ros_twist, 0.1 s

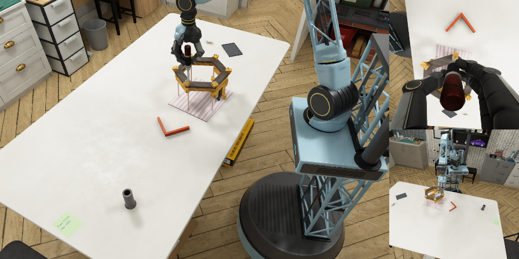R 648 -258 338, 1 1 -100, 96 -28 0, 16, tips 0 -24 174, 30 10 175, 0 16 177, -30 95 176. Base. Camera 464 934 1154, 9 -67 -73, -99 -13 0

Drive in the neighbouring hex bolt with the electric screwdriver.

twist: {linear: {x: 0.013, y: 0.001, z: 0.066}, angular: {x: 0.00, y: 0.00, z: 0.00}}
gripper: {position: 0.001}
thumb: {thumb_x: 0.000, thumb_y: 0.000, thumb_z: 0.000}
index: {index_x: 0.000, index_y: 0.000, index_z: 0.000}
middle: {middle_x: 0.000, middle_y: 0.000, middle_z: 0.000}
ring: {ring_x: 0.000, ring_y: 0.000, ring_z: 0.000}
cmd_vel: {linear: {x: 0.000, y: 0.000}, angular: {z: 0.00}}
